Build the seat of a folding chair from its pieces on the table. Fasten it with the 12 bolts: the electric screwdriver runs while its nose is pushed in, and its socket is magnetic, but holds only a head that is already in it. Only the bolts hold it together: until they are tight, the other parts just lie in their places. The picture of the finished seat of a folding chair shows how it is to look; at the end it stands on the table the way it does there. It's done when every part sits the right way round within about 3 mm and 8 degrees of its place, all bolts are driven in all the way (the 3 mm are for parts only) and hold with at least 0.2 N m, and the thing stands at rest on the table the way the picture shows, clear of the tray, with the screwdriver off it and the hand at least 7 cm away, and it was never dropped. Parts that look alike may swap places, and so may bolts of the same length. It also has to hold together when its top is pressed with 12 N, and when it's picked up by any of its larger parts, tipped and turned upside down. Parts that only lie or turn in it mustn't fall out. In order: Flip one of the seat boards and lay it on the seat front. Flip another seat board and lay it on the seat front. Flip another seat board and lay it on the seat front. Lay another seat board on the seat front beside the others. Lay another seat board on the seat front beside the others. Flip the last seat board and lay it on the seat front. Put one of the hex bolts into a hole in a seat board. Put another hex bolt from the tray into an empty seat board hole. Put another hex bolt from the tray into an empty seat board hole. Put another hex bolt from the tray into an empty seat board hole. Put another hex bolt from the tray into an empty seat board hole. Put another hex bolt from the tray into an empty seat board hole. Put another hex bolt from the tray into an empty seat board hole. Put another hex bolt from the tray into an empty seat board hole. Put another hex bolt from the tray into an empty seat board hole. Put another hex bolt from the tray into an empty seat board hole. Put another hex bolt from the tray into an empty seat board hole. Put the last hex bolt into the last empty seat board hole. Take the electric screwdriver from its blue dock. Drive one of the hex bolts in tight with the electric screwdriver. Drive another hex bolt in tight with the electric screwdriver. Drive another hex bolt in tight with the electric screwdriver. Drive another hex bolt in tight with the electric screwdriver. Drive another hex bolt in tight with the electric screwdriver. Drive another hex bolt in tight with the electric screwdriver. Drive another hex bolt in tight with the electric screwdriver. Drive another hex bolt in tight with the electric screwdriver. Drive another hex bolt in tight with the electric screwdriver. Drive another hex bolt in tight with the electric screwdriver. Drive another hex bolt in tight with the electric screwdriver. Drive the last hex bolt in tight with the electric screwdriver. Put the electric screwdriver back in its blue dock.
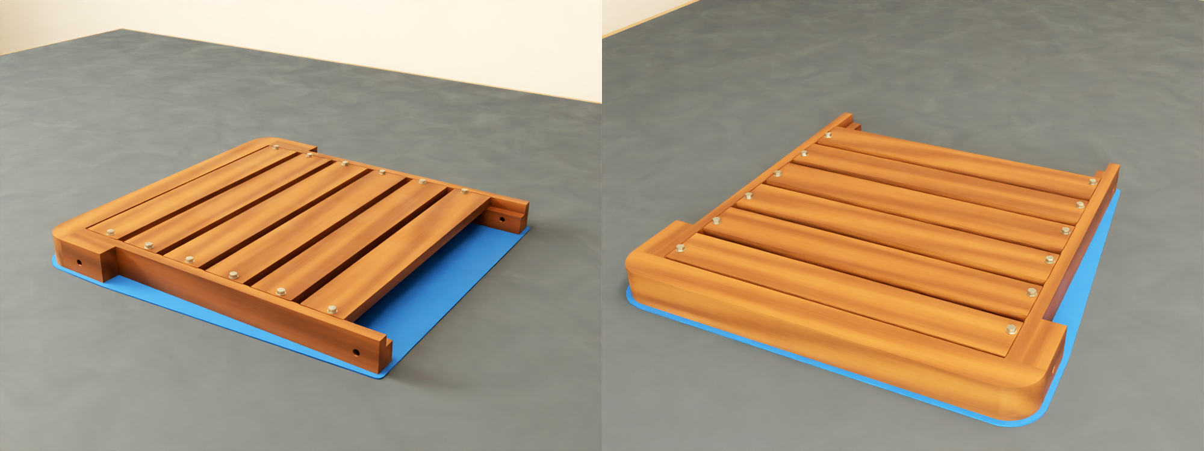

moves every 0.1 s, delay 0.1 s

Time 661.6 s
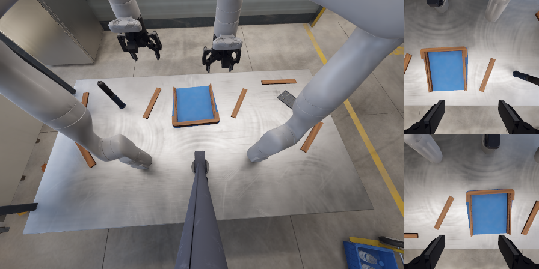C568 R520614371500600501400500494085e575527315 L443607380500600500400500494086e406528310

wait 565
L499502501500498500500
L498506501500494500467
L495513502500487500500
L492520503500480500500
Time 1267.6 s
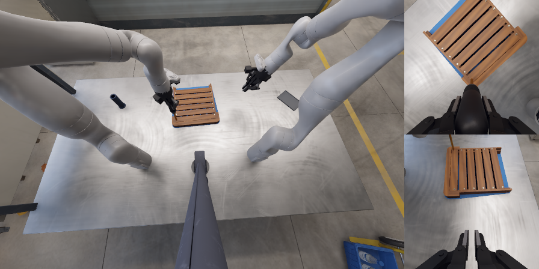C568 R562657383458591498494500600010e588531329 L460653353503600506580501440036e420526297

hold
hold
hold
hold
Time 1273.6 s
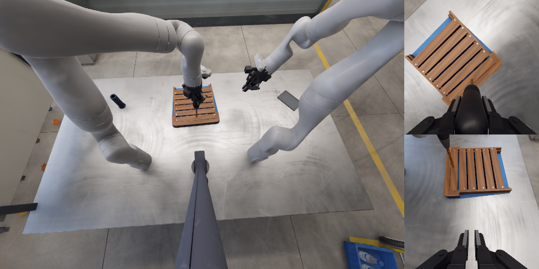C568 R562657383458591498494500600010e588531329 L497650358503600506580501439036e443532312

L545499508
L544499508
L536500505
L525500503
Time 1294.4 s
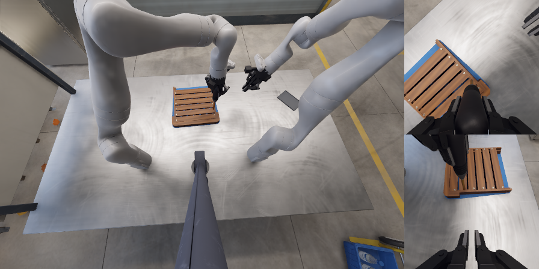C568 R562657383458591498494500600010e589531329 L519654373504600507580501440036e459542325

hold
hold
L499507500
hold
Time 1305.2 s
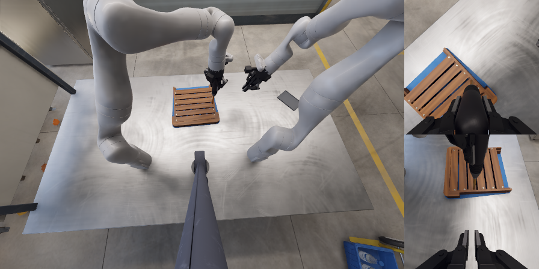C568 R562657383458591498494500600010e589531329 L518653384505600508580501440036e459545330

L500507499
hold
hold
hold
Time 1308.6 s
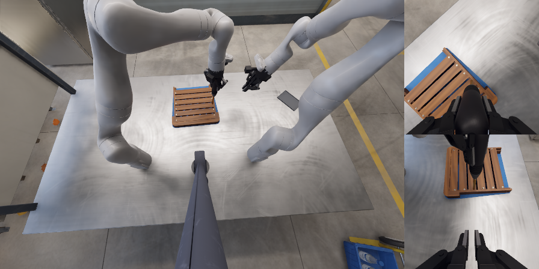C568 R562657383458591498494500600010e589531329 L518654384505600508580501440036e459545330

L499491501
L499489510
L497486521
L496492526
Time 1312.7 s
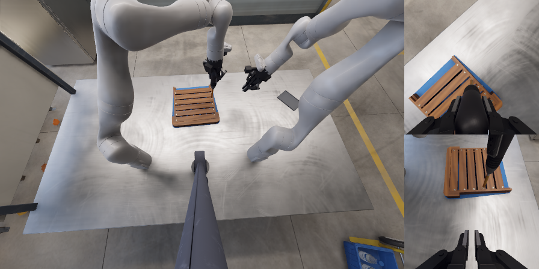C568 R562657383458591498494500600010e589531329 L517649394505600507580500439036e459548336

L500503499
L501505499501500499500
L500505501
L499505500
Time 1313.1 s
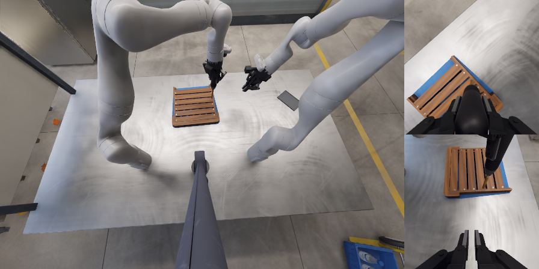C568 R562657383458591498494500600010e589531329 L517651394506599508580500440036e459547335

L500506501
L500505500
L500506500
L500506499
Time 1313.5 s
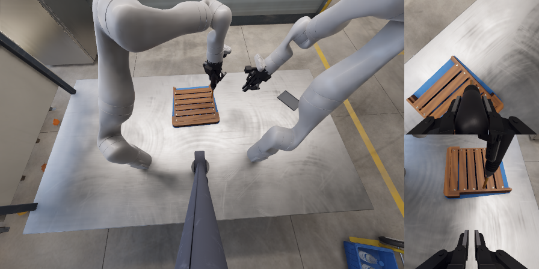C568 R562657383458591498494500600010e589531329 L517652394506599508580500440036e460548335

L501506499
L500507499
L500507499
L500507500
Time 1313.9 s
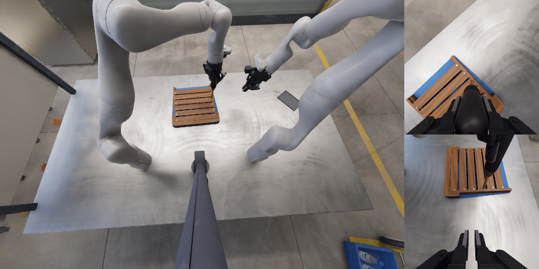C568 R562657383458591498494500600010e589531329 L517653394506599508580501440036e460548335

hold
L500507500
hold
hold
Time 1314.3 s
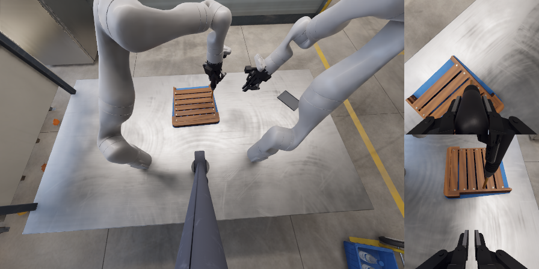C568 R562657383458591498494500600010e589531329 L517653394506600508580500440036e460548335

hold
hold
hold
L500507500
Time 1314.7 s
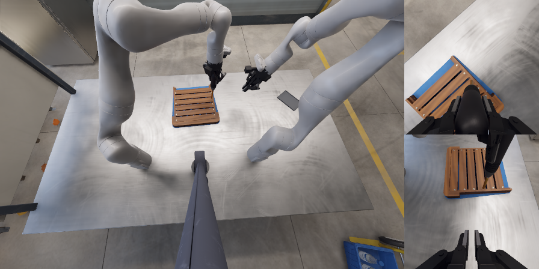C568 R562657383458591498494500600010e589531329 L517653394506600508580500440036e460548335

hold
hold
hold
hold
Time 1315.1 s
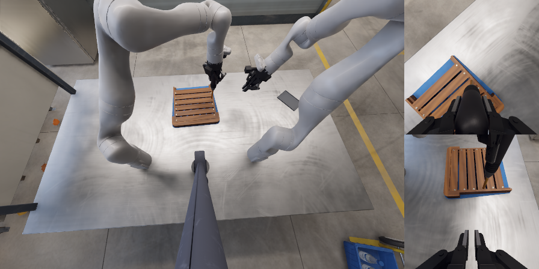C568 R562657383458591498494500600010e589531329 L517653394506600508580500440036e460548335

hold
hold
L500507500
hold
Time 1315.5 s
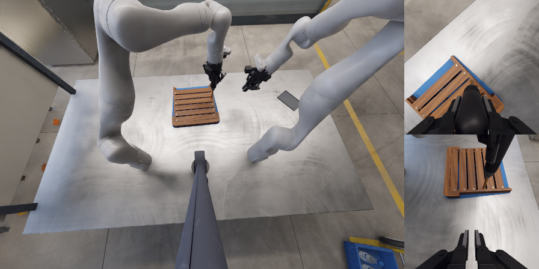C568 R562657383458591498494500600010e589531329 L517653394506600508580500440036e460548335

hold
hold
L500507499
hold
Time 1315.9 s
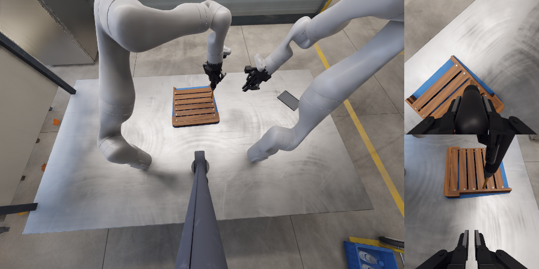C568 R562657383458591498494500600010e589531329 L517653394506600508580500440036e460548335

hold
L500507500
hold
hold
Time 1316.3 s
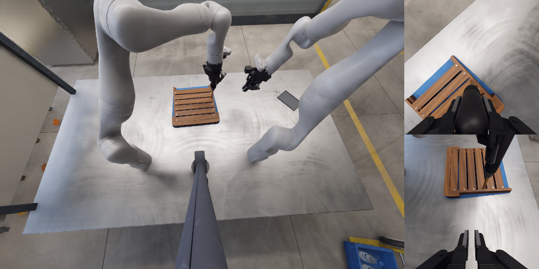C568 R562657383458591498494500600010e589531329 L517654394506600508580500440036e460548335

hold
hold
hold
hold
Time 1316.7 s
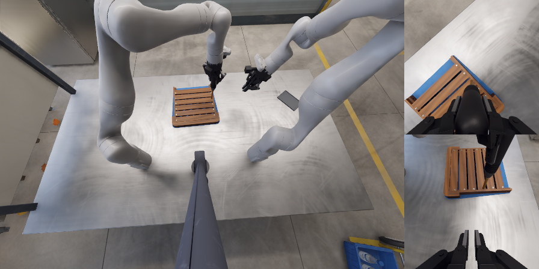C568 R562657383458591498494500600010e589531329 L517654394506600508580500440036e460548336

L500507500
hold
hold
hold
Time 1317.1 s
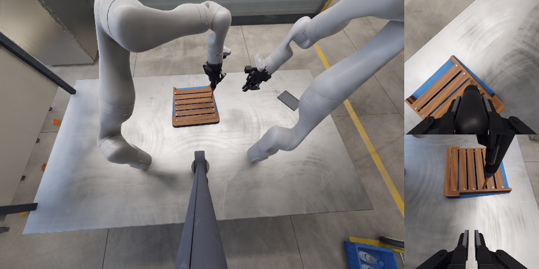C568 R562657383458591498494500600010e589531329 L517654394506600508580500440036e460548336

hold
hold
hold
L500507499
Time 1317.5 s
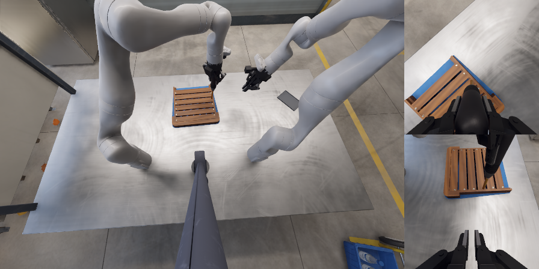C568 R562657383458591498494500600010e589531329 L517654394506600508580500440036e460548336

hold
hold
L500506500
hold
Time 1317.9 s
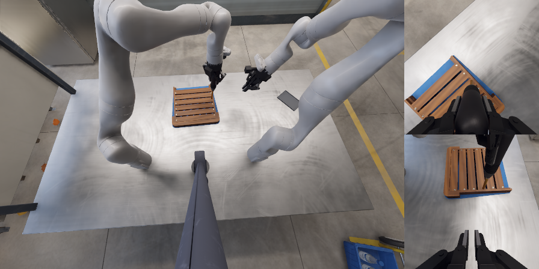C568 R562657383458591498494500600010e589531329 L517654394506599508580500440036e460548335

L500507500
hold
hold
hold
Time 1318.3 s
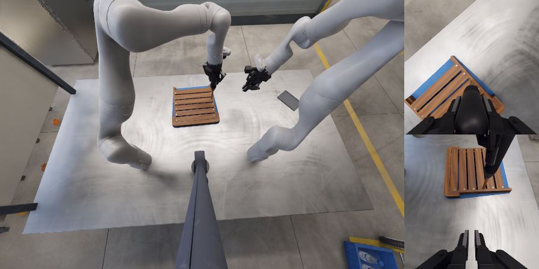C568 R562657383458591498494500600010e589531329 L517654394506599508580500440036e460548335

hold
hold
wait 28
L500505499
L500502500
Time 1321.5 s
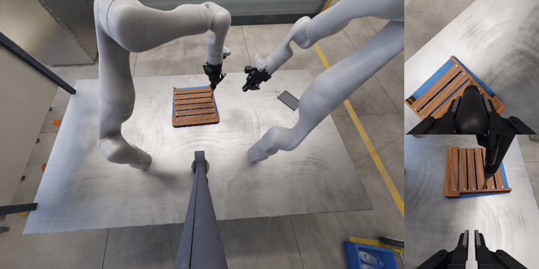C568 R562657383458591498494500600010e589531329 L517654394506599508580500440036e460548335

L500498500
L500493500
L499490506
L498487517
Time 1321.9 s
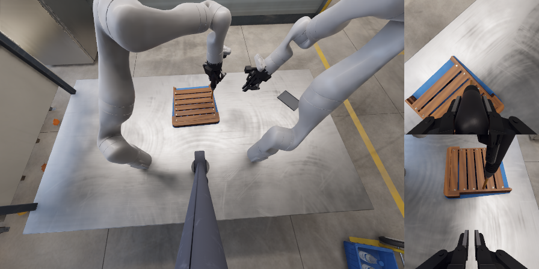C568 R562657383458591498494500600010e589531329 L517653395506599508580500439036e460548336

L497488526
L497497524
L499500517
hold
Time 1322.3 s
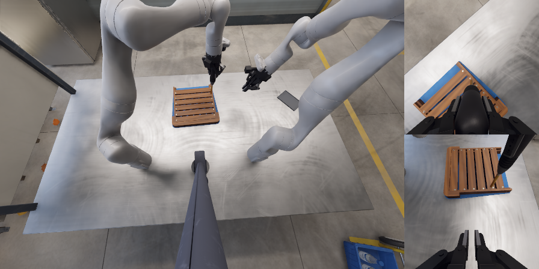C568 R562657383458591498494500600010e588531329 L516650404506600508580500440036e460551340

L499499502
hold
hold
hold
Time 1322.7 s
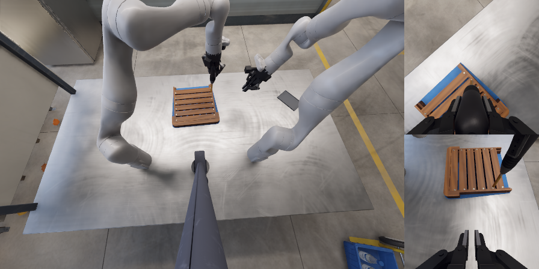C568 R562657383458591498494500600010e588531329 L516650405506599508580500440036e460552341

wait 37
L501501500
L501503500
L500506500
L500506500501500499500
L500506500
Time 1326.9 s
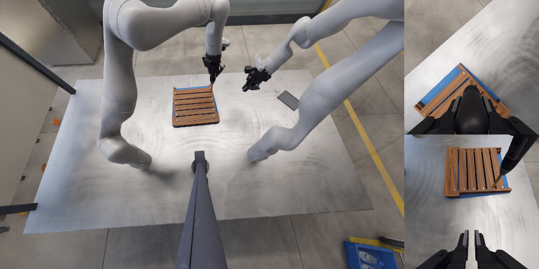C568 R562657383458591498494500600010e589531329 L516651405506599508580500440036e460552341

L500507500
L501507500
L500507500
L500506500
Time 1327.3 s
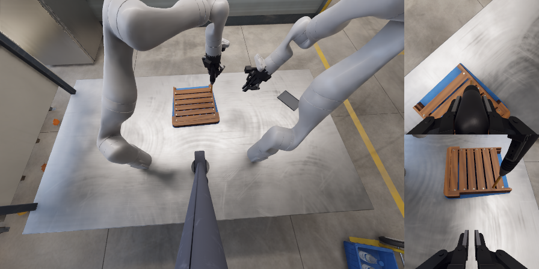C568 R562657383458591498494500600010e589531329 L516652405506599509580500440036e461552342

L500507500
L500507500
L500508500
hold
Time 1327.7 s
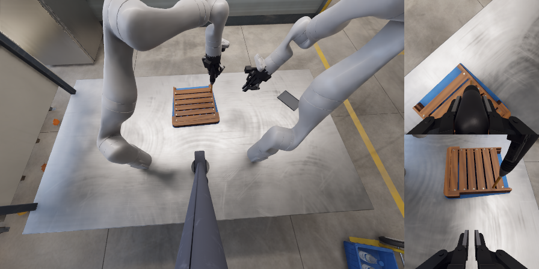C568 R562657383458591498494500600010e589531329 L516653405506599509580500440036e460552342

hold
hold
hold
hold
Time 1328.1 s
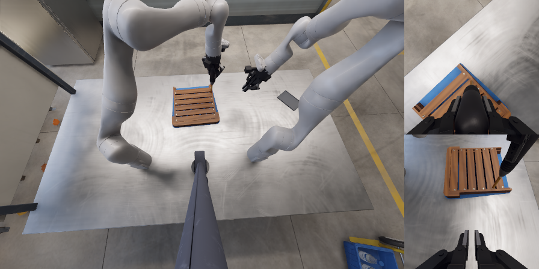C568 R562657383458591498494500600010e589531329 L516653405506599509580500440036e460552342

hold
L500507500
hold
hold
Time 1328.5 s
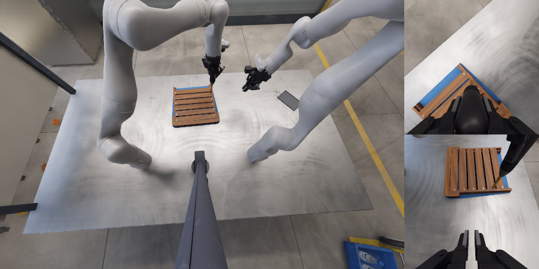C568 R562657383458591498494500600010e589531329 L516653405506599509580500440036e460552342

hold
L500507500
hold
L500507500
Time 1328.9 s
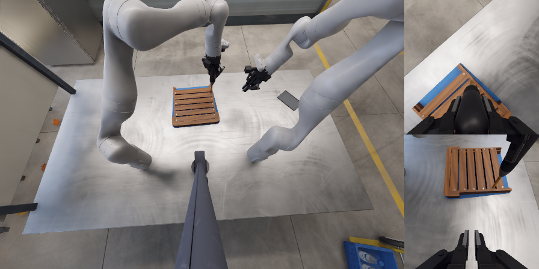C568 R562657383458591498494500600010e589531329 L516653405506599509580500440036e460552342

hold
L500507500
hold
L500507500
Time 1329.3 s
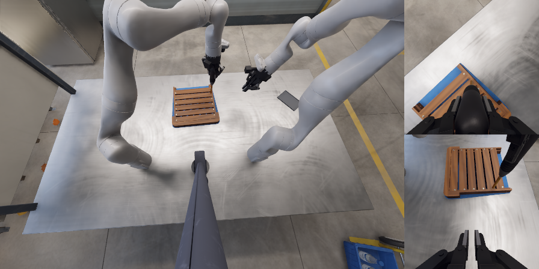C568 R562657383458591498494500600010e589531329 L516653405507599509580500440036e460552342

hold
hold
L500507500
hold
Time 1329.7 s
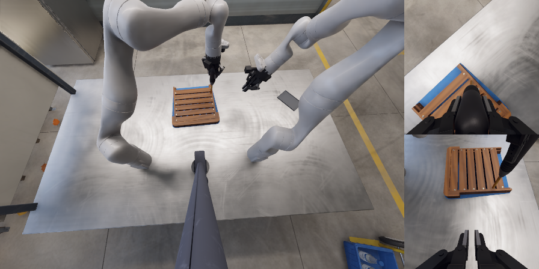C568 R562657383458591498494500600010e589531329 L516653405507599509580500440036e460552342

L500507499
hold
L500507500
hold
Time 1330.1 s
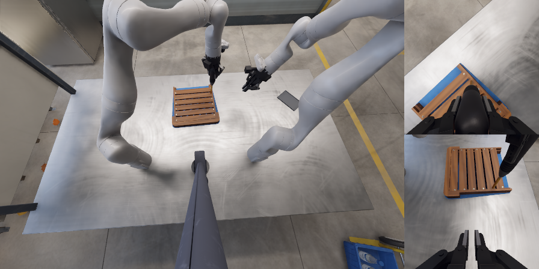C568 R562657383458591498494500600010e589531329 L516653405507599509580500440036e460552342

hold
hold
L500507500
hold
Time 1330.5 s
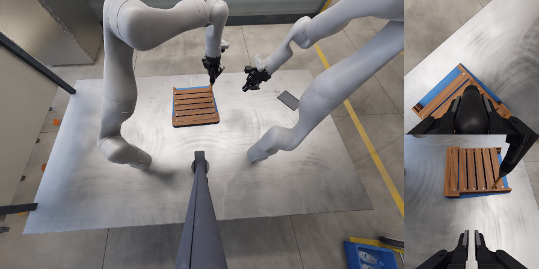C568 R562657383458591498494500600010e589531329 L516654405507599509580500440036e460552342

hold
L500507500
hold
hold
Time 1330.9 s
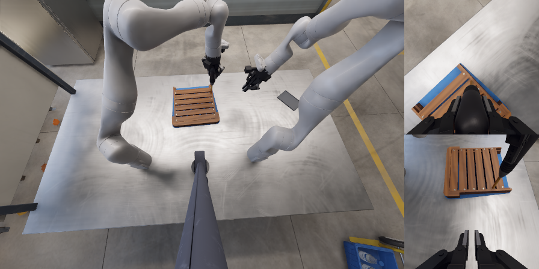C568 R562657383458591498494500600010e589531329 L516654405507599509580500440036e461552342

hold
hold
hold
L499507500
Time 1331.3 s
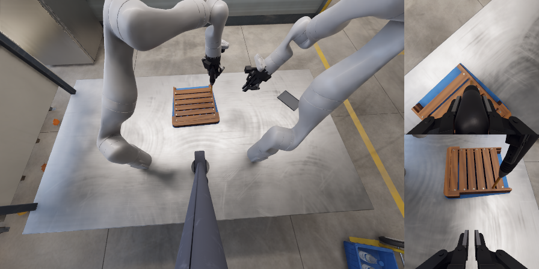C568 R562657383458591498494500600010e589531329 L516654405507599509580500440036e461552342

hold
hold
L500507500
hold
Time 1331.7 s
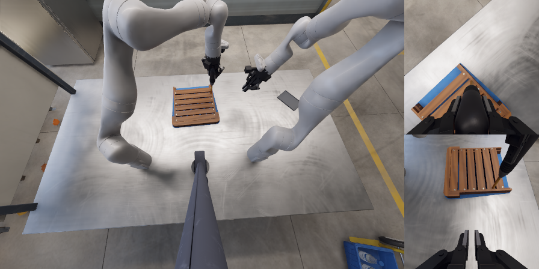C568 R562657383458591498494500600010e589531329 L516654405507599509580500440036e460552342

hold
hold
L500507500
hold
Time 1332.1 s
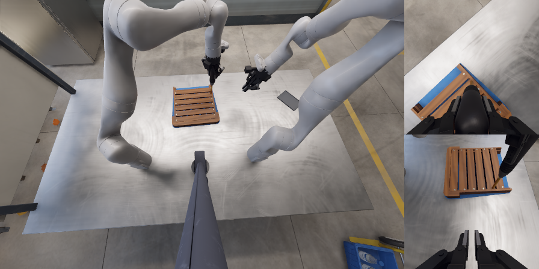C568 R562657383458591498494500600010e589531329 L516654405507599509580500440036e460552342

hold
hold
L500507499
hold
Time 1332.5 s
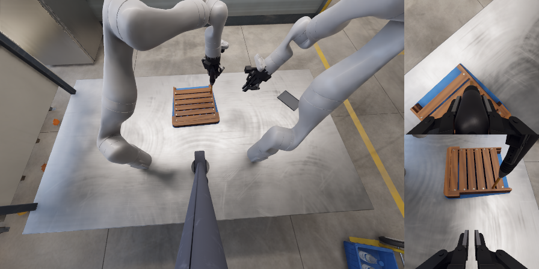C568 R562657383458591498494500600010e589531329 L516654405507599509580500440036e460552342

hold
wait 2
L499506500
L499503500
L499499500
